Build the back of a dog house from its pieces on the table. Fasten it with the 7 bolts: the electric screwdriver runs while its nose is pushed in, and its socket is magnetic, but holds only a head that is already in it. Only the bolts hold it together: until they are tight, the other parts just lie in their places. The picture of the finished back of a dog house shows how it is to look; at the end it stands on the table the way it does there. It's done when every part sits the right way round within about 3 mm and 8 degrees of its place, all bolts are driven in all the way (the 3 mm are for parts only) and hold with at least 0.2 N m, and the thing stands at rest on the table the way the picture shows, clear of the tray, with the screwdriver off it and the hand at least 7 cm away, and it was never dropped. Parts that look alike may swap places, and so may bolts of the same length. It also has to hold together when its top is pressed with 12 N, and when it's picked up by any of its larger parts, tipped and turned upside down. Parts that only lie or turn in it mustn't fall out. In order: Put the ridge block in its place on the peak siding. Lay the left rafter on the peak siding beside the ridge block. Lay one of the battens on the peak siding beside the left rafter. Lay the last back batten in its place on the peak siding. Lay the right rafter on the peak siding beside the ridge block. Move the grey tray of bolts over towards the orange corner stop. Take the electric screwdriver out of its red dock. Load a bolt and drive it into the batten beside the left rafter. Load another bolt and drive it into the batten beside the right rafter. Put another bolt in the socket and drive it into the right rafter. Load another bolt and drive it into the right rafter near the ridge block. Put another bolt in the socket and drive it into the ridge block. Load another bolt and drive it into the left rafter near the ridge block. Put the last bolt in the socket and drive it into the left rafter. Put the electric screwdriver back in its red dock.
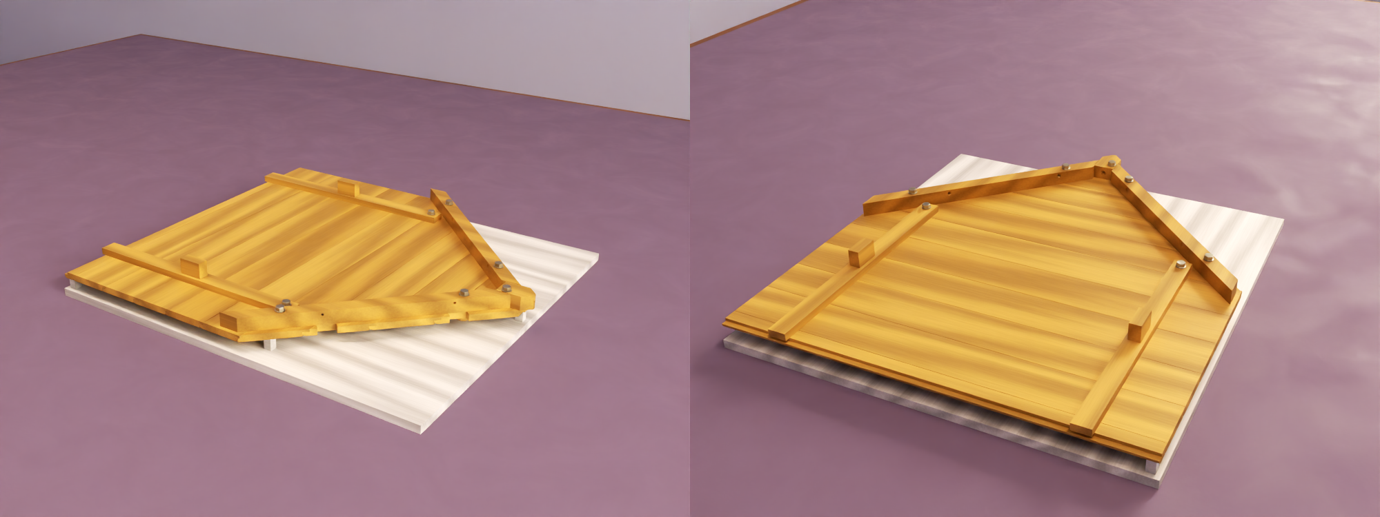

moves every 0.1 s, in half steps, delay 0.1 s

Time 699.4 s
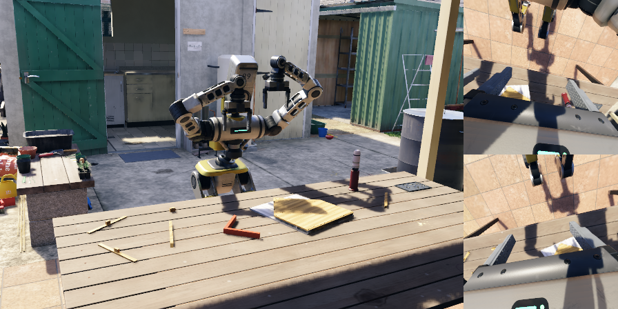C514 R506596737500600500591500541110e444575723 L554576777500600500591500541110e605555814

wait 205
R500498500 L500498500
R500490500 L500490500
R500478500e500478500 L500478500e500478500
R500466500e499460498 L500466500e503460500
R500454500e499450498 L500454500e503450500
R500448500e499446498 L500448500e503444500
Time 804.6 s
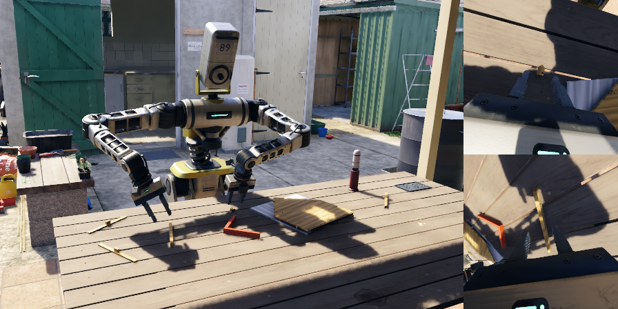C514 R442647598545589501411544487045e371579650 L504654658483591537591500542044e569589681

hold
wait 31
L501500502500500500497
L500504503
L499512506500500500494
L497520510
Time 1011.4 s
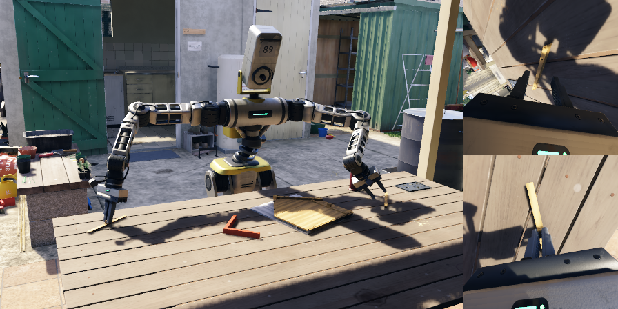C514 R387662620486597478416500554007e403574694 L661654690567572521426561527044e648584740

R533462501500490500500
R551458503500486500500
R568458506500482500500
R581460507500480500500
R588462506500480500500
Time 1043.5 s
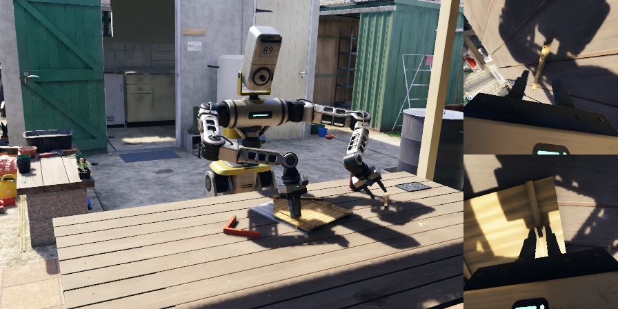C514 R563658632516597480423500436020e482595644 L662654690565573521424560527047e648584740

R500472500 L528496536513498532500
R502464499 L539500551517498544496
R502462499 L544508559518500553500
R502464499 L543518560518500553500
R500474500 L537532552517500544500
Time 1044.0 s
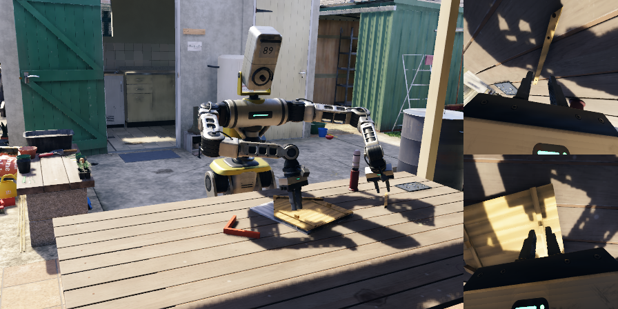C514 R563649632516597480423500436020e482591643 L671654703533588533408522532031e651581752

R498484501 L531538540512502534500
R498492501 L520534525506502518500
L510526515502500506503
L506518508501500502500
L503510505502500499496
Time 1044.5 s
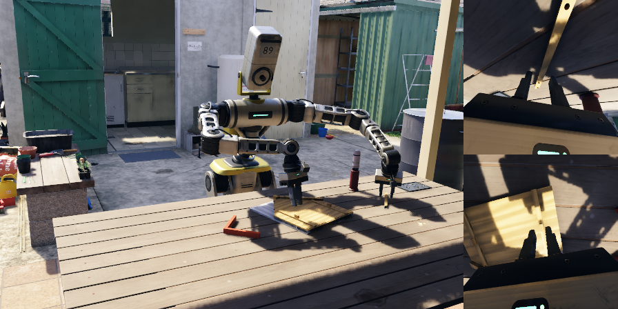C514 R563646632516597480423500436020e482589642 L677663711514591539406499534034e650584753

hold
L501502502500500500470
hold
hold
hold
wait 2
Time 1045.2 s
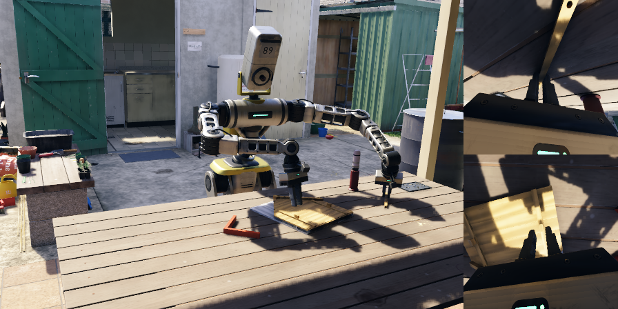C514 R563646632516597480423500436020e482589642 L677663711514591540406500534009e650584753

hold
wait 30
R500502510504500499500 L501496502
R499506523512502499504 L500490503
R499510547523506498500 L489478498500502507500
R499514572533508498500 L475466493503502515500
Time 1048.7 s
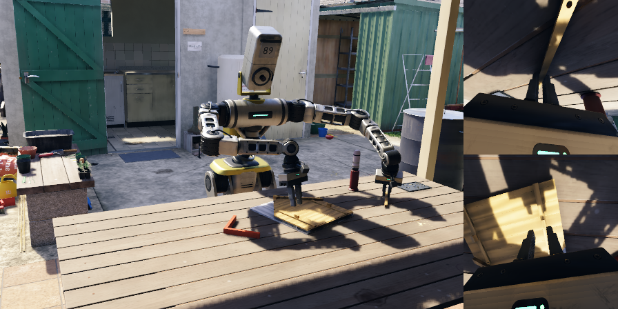C514 R563647636517598486422504437024e481590642 L677662712513591540406499534009e651584753

R498514587542510500500 L456460490505504524500e500484493
R496512598547510501500 L438460488505506535500
R494506605550512501500 L425460487506506543500
R489500606552514505504 L418460487504506547500
R490486603553514506500 L412460486504506547500
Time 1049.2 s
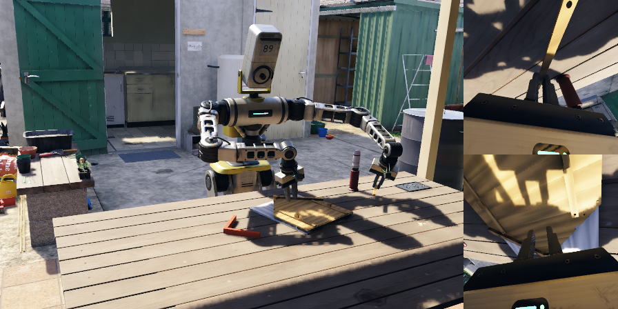C514 R561650662517595526416528453025e480597645 L661651709488589543412470538009e651581752

R487478602555512508500 L409462486501506543500
R486470601555512512500 L409460486500504542500
R485458599555514515500 L408458487499504540500
R484448595556514517500 L406456485497504541500
R482442589558514520504 L406454481495502541500e500496493
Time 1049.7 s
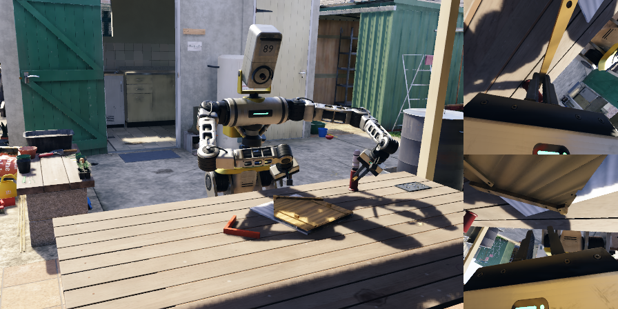C514 R557641690514571569408535482028e478606648 L636640705456578545434438542009e650581750

R485432579559514522500 L408456482495500541500
R488422570560512526500 L412458486493500539500
R490416561561510528500 L412458486492500540500
R488414555561508530500 L414456482490498541500
R490414544559506532500 L417456480488496543500
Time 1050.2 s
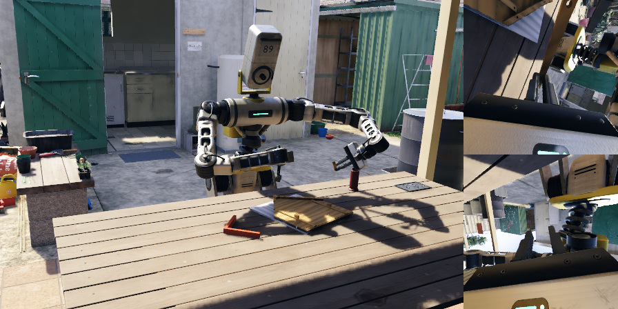C514 R554620710512526596401514509032e476615652 L611627700430559541462421548009e650582749

R492414533558506533504 L419458479488496545500
R492418520556504534500 L426460482487494544500
R494424509555502532500 L435460485486494539500
R500428500555500532500 L453470489488494531500e500506500
R506430491554498535500 L470482492493496522500
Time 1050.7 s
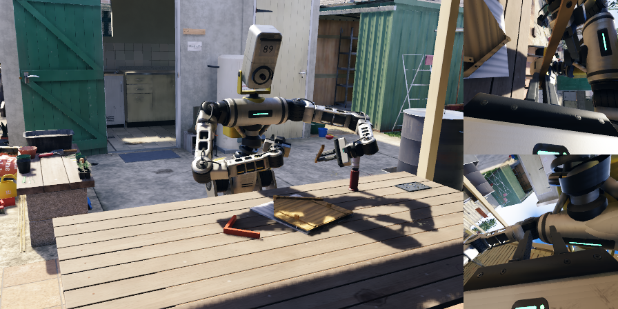C514 R552597717515477596404476510036e472621657 L591616696411532532491419558009e649586749

R508432484553496536500 L485490496496498512500
R509436481553494536504 L494496499
R511442475554492535500
R515450465554490535500
R515456460554488535500
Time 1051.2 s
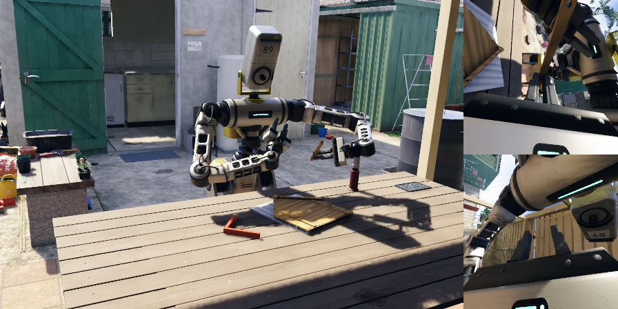C514 R554580711526439575418445483040e470627662 L588614695408526530497420559009e649587748

R516460457554488535500
R520470456553486536500
R522478458551486535500
R515488472535490522500e491504509
R506496491513496508500e496482483
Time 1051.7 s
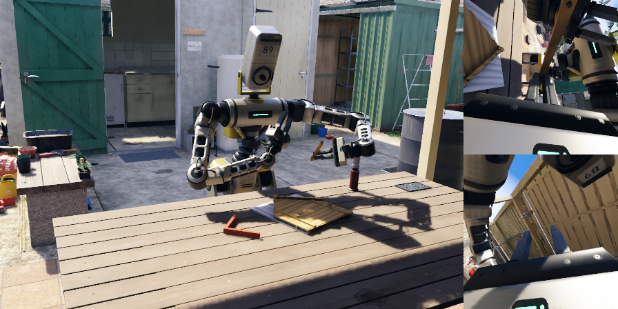C514 R559571700542421544443439444040e467631667 L588614695408526530497420559009e649587748

R502500499e498468467
Re501464463
R500500500e502460464 L500500500
R505498487516496508500e499476478
R516498467538488522500
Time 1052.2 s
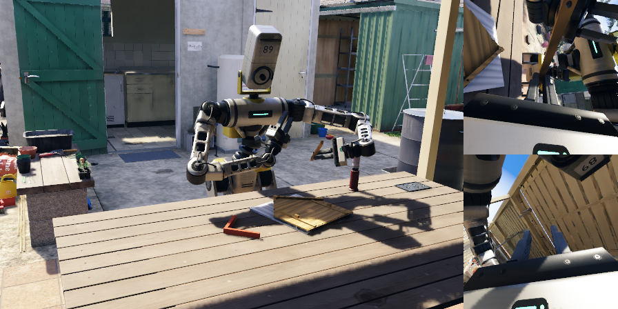C514 R560571699543420541445440441040e467623659 L588614695408526530497420559009e649586748

R522502455551482530500
R524508454555480532500
R524518458558478533500
R524526461556478531500
R523532464558480530500
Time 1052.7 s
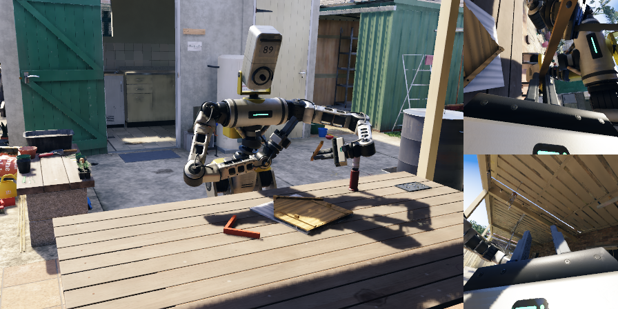C514 R566573687562422511474466409040e463627662 L588614695408526530497420559009e649587748

R524536468558480530500
R525542477558478527500
R523546481558476527500e489524537
R518550487560478526500
R515556494560478526500e486516529
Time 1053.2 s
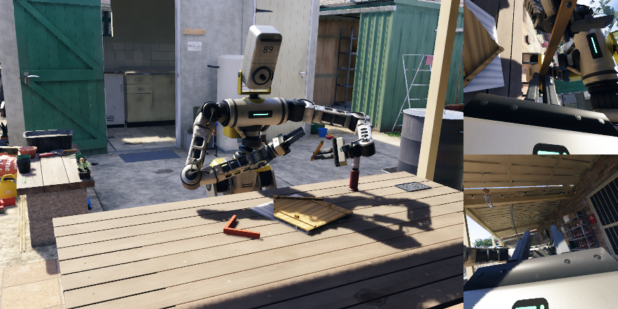C514 R573585680582443488498517402040e460634672 L588614695408526530497420559009e649587748

R514560502560478526500
R511562509560478526500
R509560513558480523500
R505552514552484522500
R501542512542488517500
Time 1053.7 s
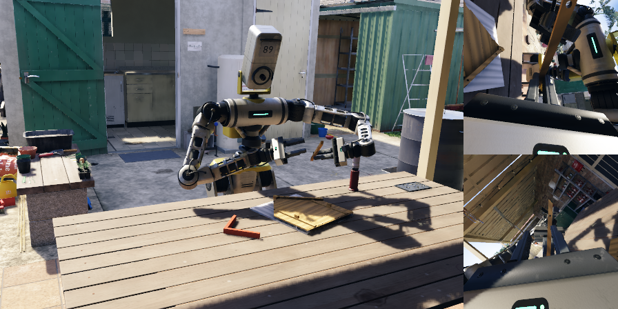C514 R576601682595473482506568427040e457635674 L588614695408526530497420559009e649586748

R500526510527492510500
R502514506513494505500
R501506502
R500502500501500502500
hold
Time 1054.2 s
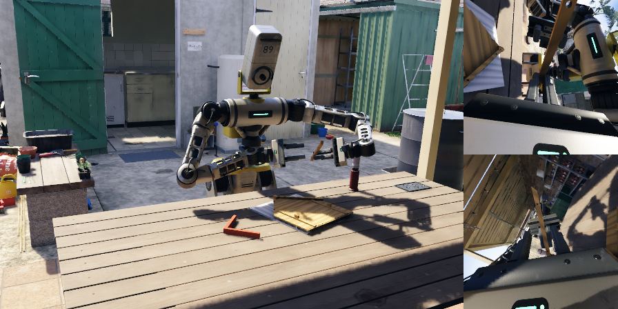C514 R576606684597483484504580440040e455633672 L588614695408526530497420559009e649586748

hold
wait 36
R500500500500500500503
R504500499
R509500499500500500491
R519498499
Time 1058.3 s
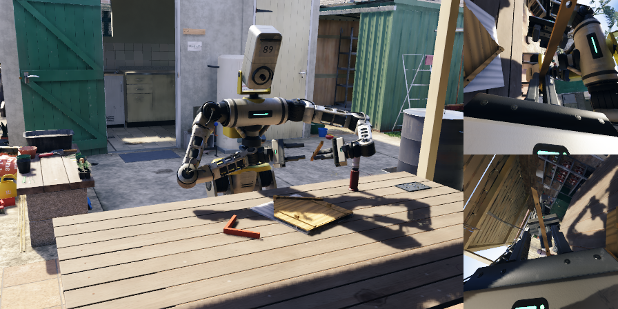C514 R576606684597484484504580441043e456633672 L588614695408526530497420559009e649586748

R528496498500502500500
R534496496500502500497e540498487
R535496495
R531496495
R524496495
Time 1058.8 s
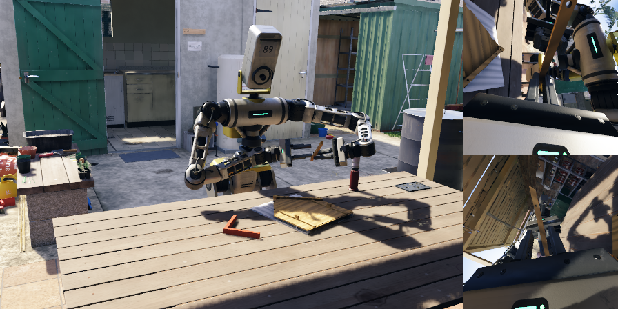C514 R584605683597483483503580440031e465633669 L588614695408526530497420559009e649586748

R517498496
R512500496
R506500498
hold
hold
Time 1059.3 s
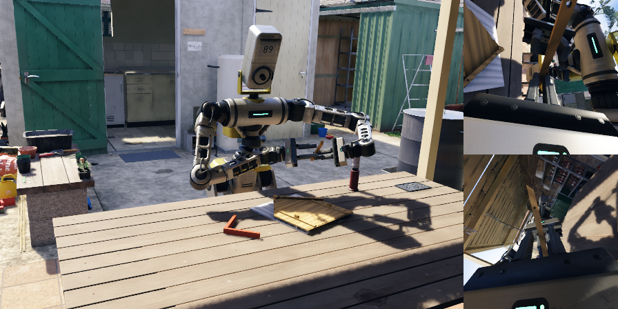C514 R588604682597484483503580440031e469633668 L588614695408526530497420559009e649586748

R500500500498500501469
hold
hold
hold
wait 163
L500500500500500500519
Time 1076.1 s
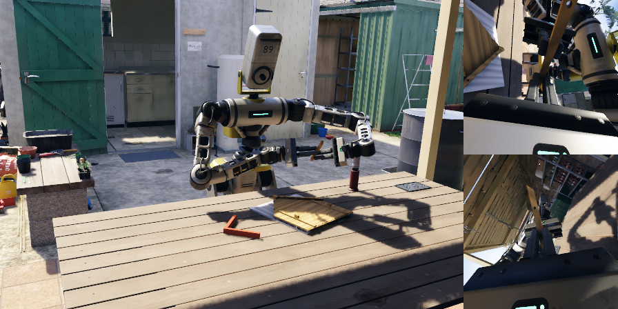C514 R588604682597484483503580440009e469632668 L588614695408526530497420560009e649586748

hold
hold
hold
hold
L508498497
L515494494
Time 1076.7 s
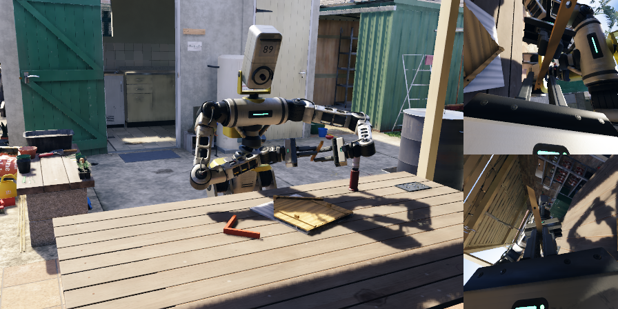C514 R588605682597484483503580440009e469632668 L588614695408526530497420559028e649586748

R500496500 L529490489499496498504
R499490498498502497500 L542488487499492498506
R501474494490504493500 L554488489498482494500
R502456489483506490500 L558490496496470488510
R502430486474508484500 L560496509494456485500
